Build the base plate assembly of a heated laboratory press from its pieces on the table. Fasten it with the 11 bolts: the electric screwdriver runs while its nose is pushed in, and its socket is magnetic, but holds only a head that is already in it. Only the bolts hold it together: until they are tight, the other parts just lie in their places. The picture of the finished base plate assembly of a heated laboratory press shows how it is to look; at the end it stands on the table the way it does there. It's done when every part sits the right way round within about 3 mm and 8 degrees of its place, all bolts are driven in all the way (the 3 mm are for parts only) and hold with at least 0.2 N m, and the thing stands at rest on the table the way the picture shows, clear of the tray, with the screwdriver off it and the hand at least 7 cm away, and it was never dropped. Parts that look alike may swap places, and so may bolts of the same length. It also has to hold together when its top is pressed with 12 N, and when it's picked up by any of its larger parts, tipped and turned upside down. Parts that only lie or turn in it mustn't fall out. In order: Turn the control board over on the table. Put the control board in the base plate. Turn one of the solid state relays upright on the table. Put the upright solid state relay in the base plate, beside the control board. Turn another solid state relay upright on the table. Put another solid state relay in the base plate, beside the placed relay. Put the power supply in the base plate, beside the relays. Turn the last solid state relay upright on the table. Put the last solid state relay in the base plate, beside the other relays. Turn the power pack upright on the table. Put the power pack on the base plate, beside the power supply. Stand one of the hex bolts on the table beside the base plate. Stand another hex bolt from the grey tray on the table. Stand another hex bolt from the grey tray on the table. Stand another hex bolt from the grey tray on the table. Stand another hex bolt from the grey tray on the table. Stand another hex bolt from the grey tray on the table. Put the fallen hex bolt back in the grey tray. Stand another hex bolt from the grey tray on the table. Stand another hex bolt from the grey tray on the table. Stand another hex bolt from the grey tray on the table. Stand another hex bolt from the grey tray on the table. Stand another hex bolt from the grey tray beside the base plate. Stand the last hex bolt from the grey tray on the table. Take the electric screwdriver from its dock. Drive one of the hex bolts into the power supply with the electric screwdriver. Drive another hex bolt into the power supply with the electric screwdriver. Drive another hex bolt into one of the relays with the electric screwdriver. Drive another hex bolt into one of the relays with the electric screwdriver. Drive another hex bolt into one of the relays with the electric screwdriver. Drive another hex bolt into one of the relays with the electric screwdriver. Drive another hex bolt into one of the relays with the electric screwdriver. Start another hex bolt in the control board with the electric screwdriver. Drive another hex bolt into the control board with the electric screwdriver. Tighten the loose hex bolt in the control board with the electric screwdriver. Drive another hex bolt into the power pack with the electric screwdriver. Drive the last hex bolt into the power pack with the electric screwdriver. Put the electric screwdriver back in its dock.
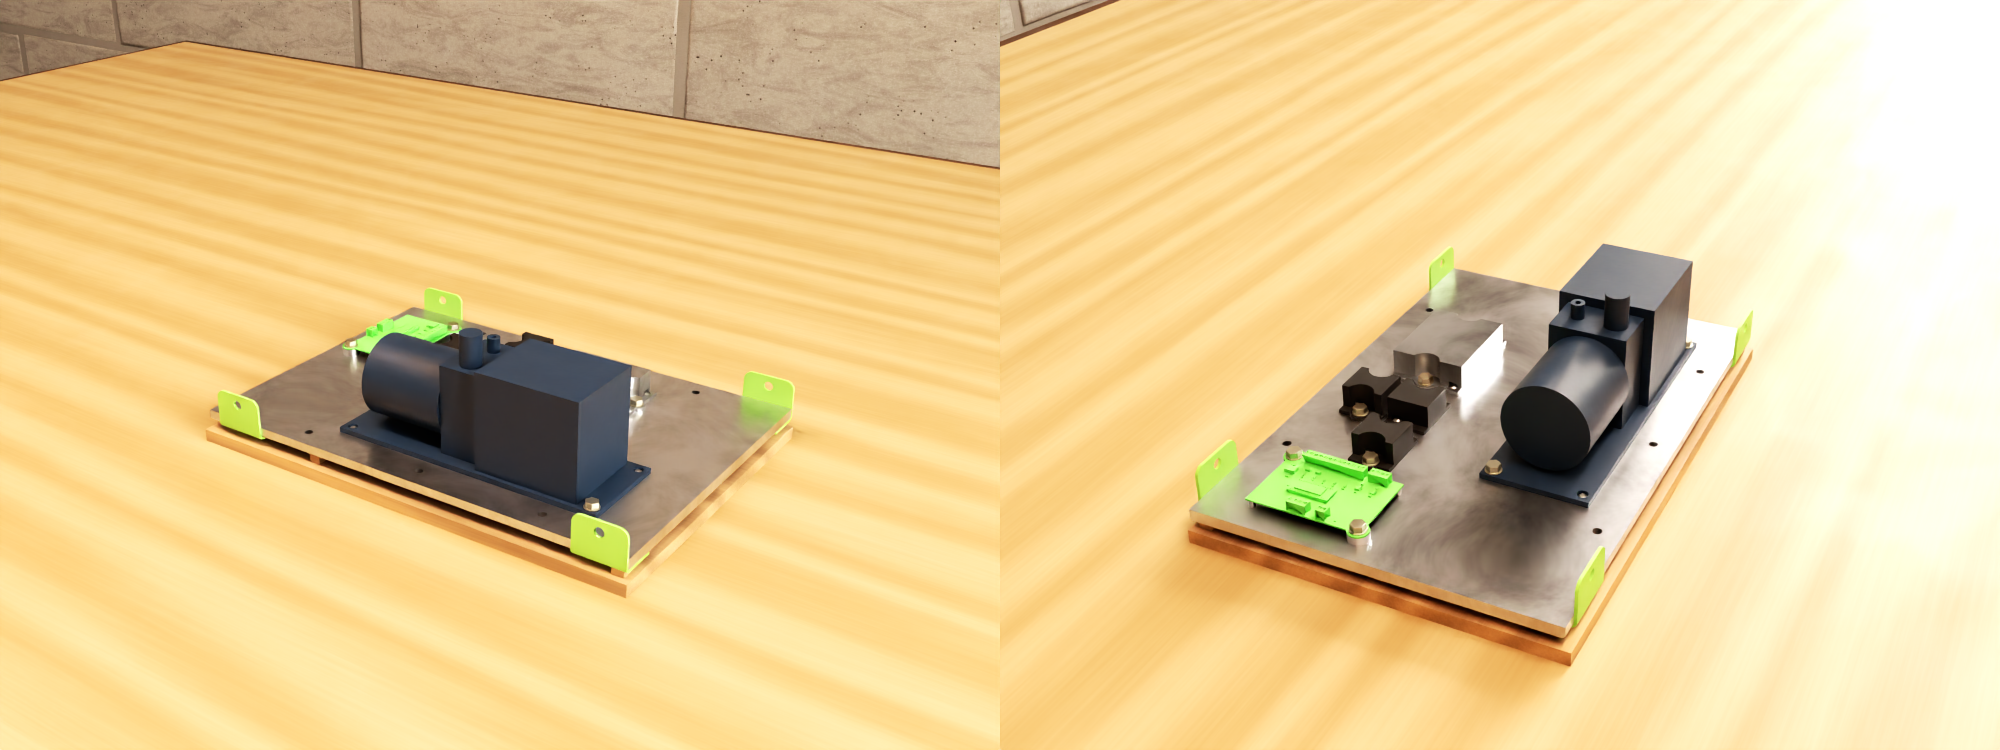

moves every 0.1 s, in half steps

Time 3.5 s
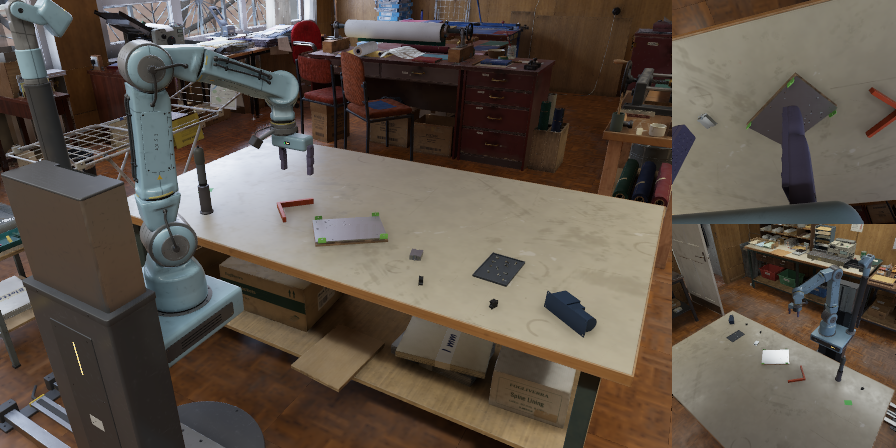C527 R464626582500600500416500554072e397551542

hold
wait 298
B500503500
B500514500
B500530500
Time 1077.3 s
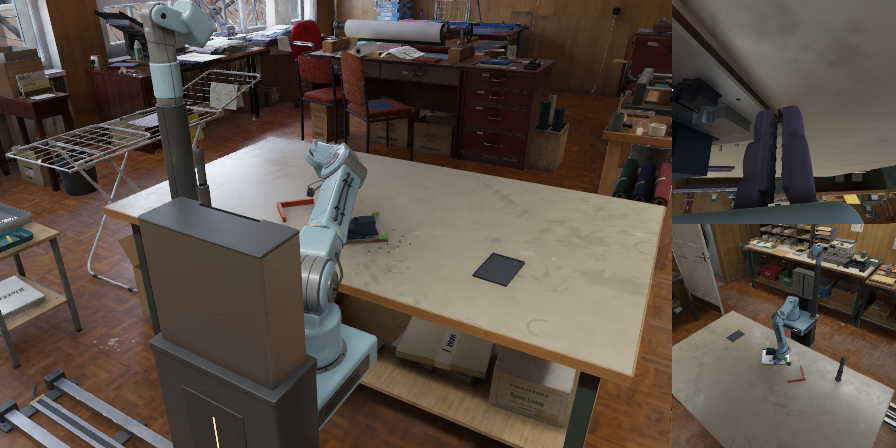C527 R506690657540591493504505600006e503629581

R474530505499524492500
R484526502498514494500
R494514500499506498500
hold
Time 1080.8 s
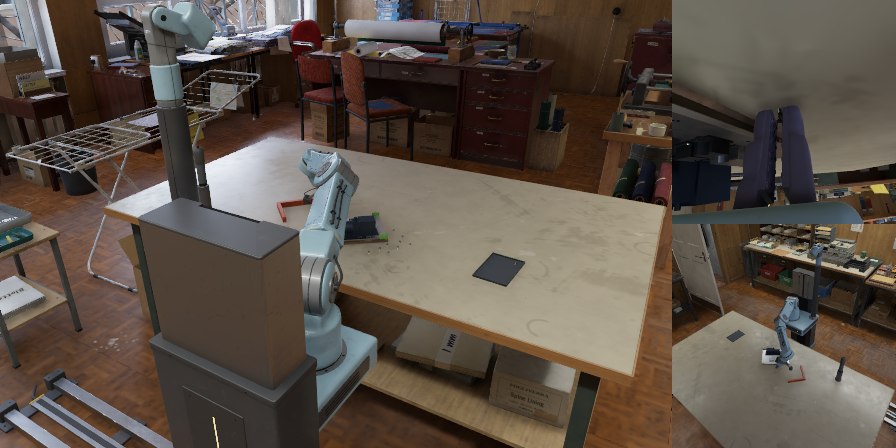C527 R502697657543590491518501598006e497636584

R500500500500500500508
hold
hold
hold
R500500500500500500514
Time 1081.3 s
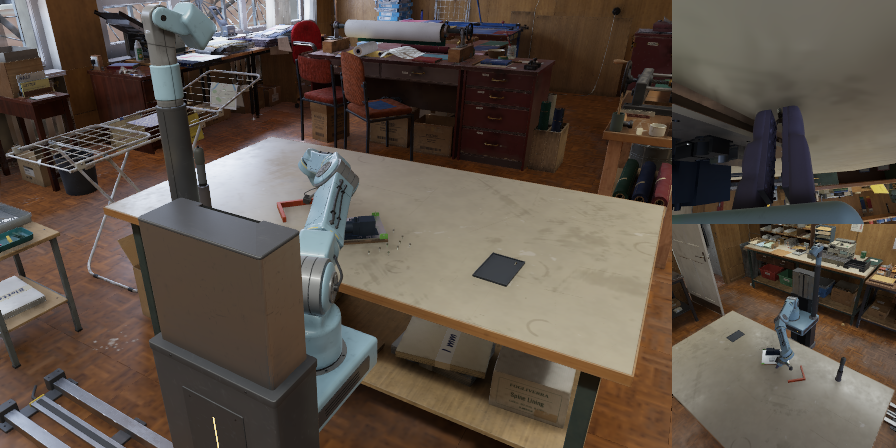C527 R502697657543590491518501598006e497636584

R500500500500500500503
hold
hold
hold
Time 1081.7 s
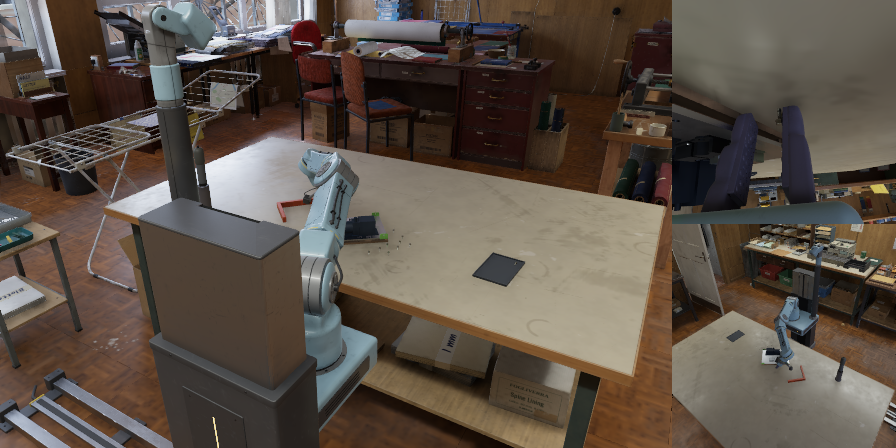C527 R502697657543590491518501598020e497636584

hold
hold
hold
R500500500500500500504
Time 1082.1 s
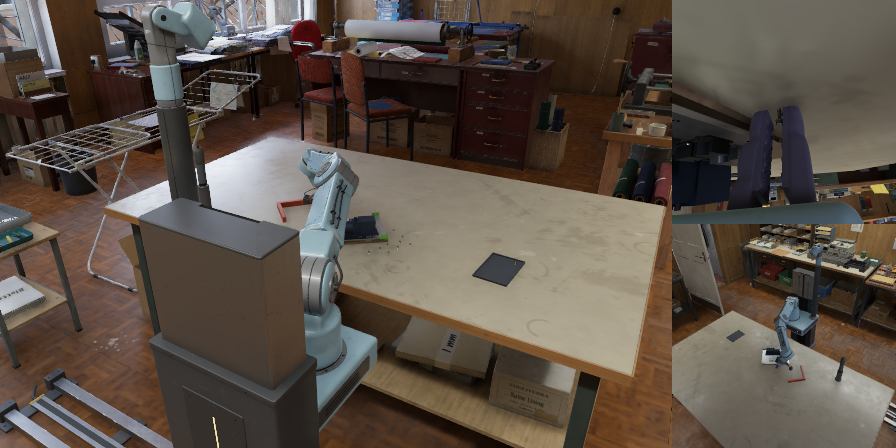C527 R502697657543590491518501598009e497636584

hold
hold
hold
R501498502
R501488504
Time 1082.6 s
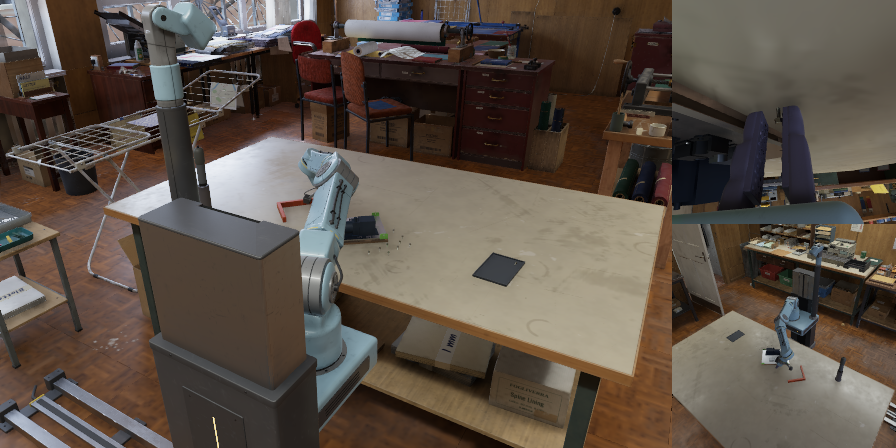C527 R502696658543590491518502598013e497636584

R501474504
R499470503
R499476503
R501484502
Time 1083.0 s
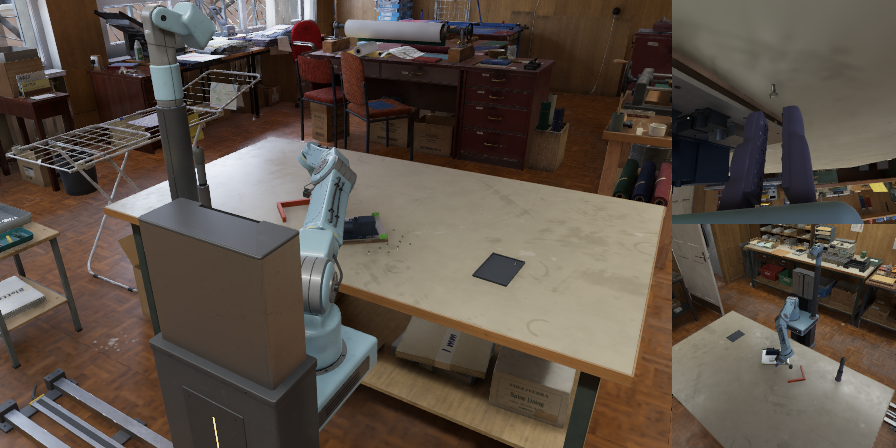C527 R502691658543590491518501598013e496634584

hold
hold
hold
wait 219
R503492497500502500500
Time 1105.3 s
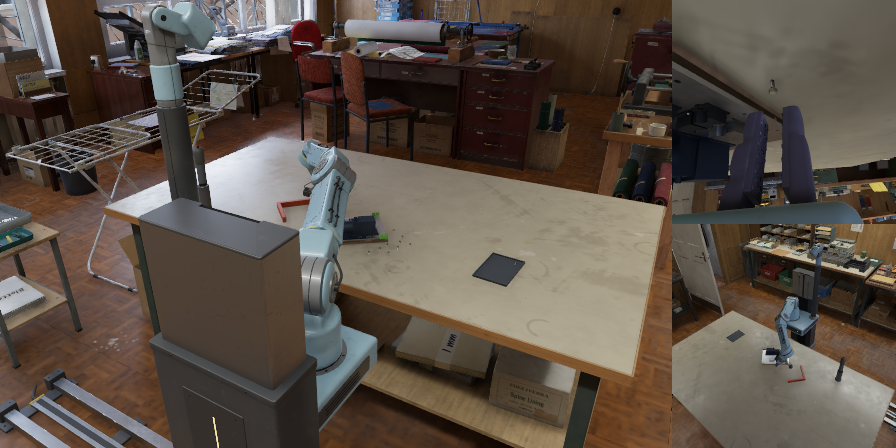C527 R502691658543590491518501598013e496633584

R510480492501504502500
R525468480501512504500
R540460469501520504503
R554460460502526506500
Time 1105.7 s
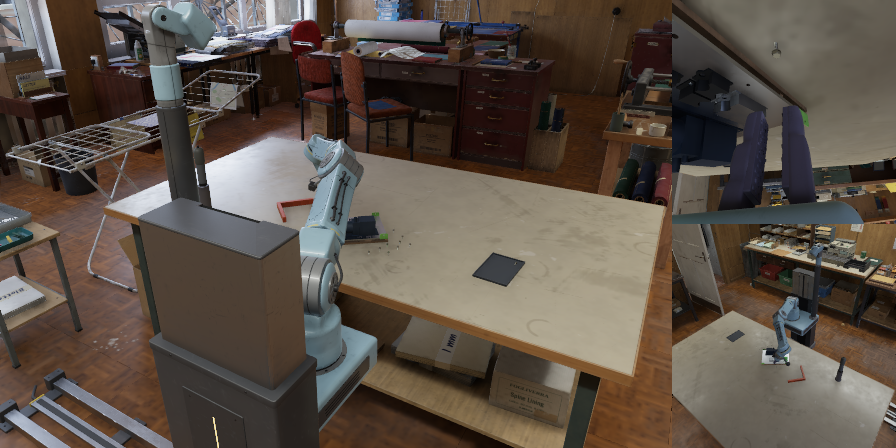C527 R506685655541590489524501597013e501627581

R562468452503530508496
R567476450503532508500e574470465
R569480450503534508500
R567484450503534508500
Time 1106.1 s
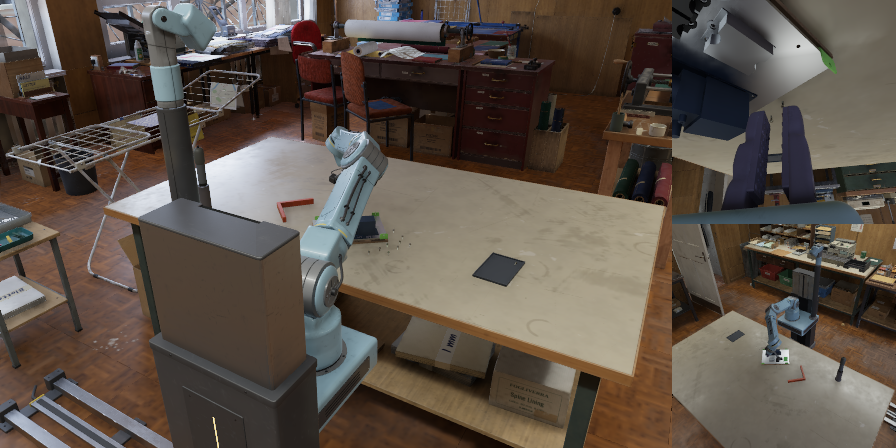C527 R521678643532593481549501587011e517619573

R565486449504534505500
R567490449504534505500e569484456
R567492450505534507500
R571494449505534507500
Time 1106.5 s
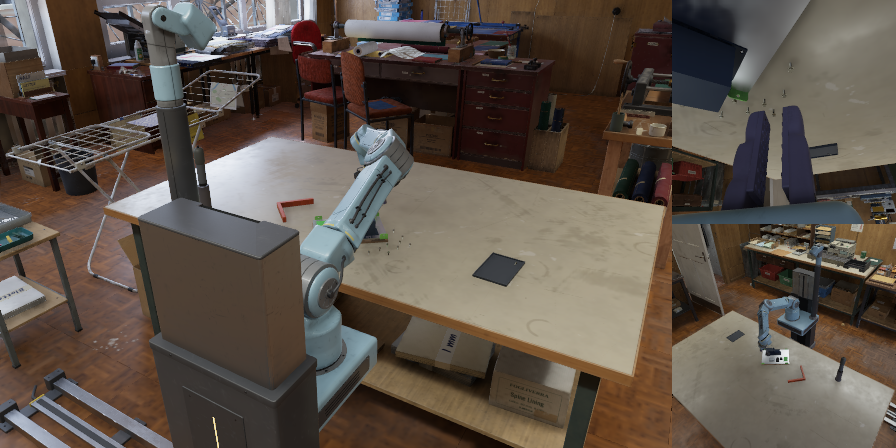C527 R536676632523595477569501572011e532615564

R567494449506532504500
R567494450506534504500
R569496450506534506503e558498447
R569498450506534504503
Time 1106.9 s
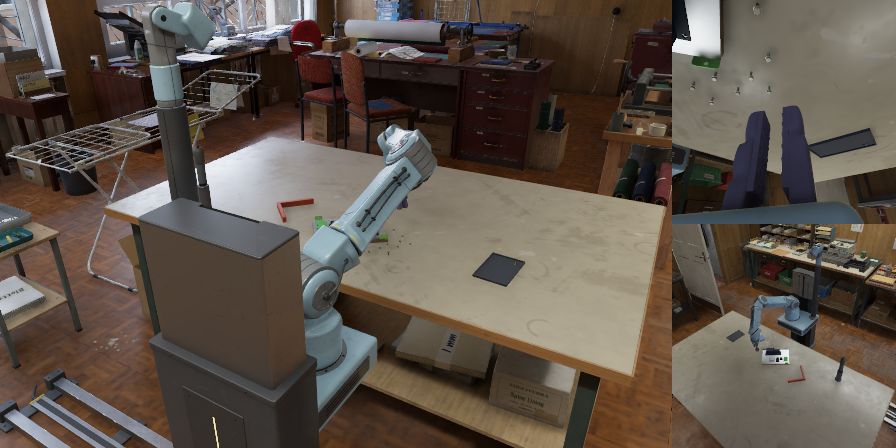C527 R549675623515596477584501555011e544613552

R569498450508534504503
R566498453508532504497e549500446
R568500452507534502500
R569502450507534502500
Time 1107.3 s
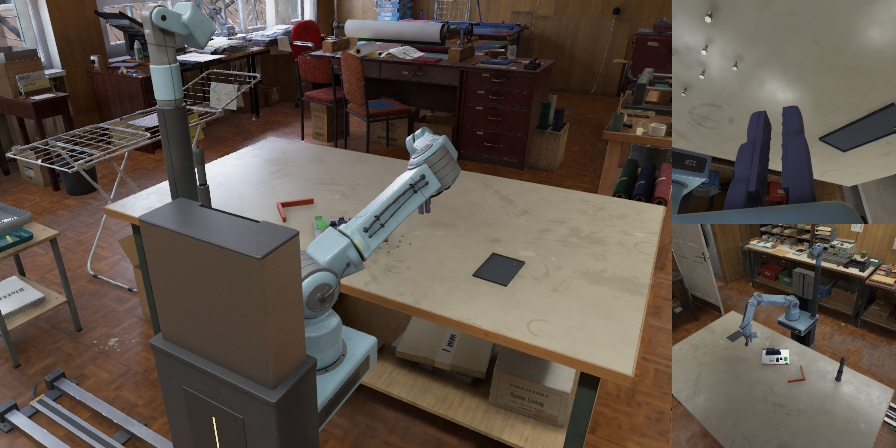C527 R566674610506598480596500528010e555612540

R563502452507532502500
R569504450507534502500e538508446
R570506452507532502500
R572506451508534499500
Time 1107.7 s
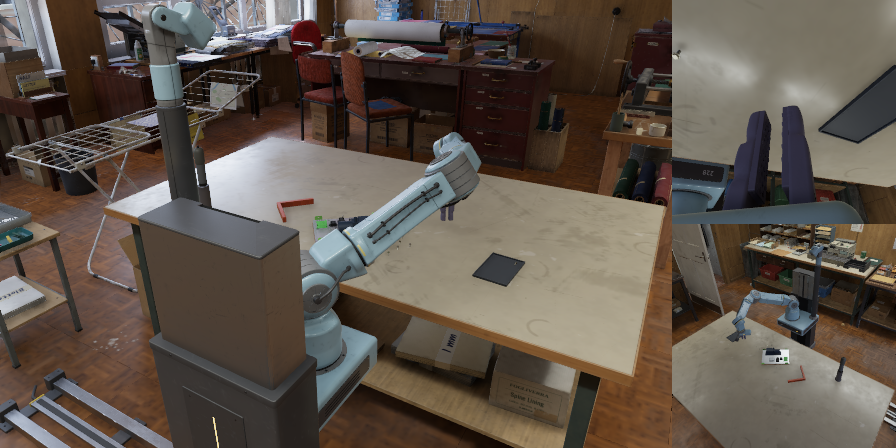C527 R581675599500599485600501504011e563614528

R570504452508534499500e529512449
R572508451508534499500
R572512453508532497500
R570512452508532497500
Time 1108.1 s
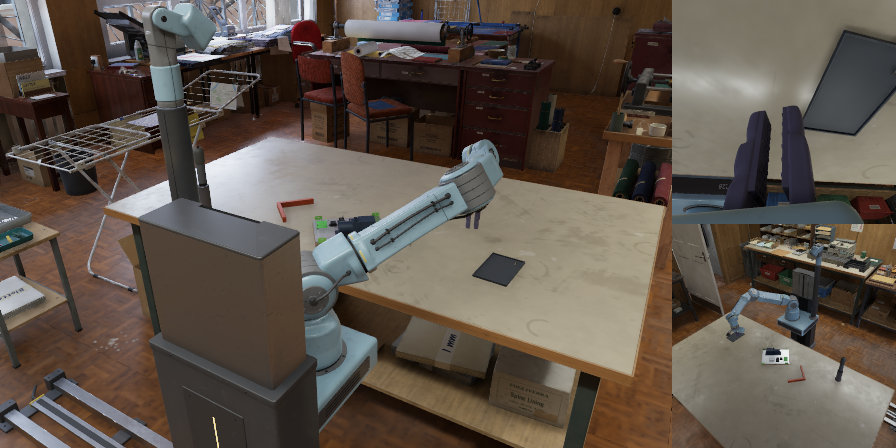C527 R595677590498600491598500481011e568616518

R568516452506534498500e524520460
R570520452506534498500
R570526454508532497500
R565532456507530495500
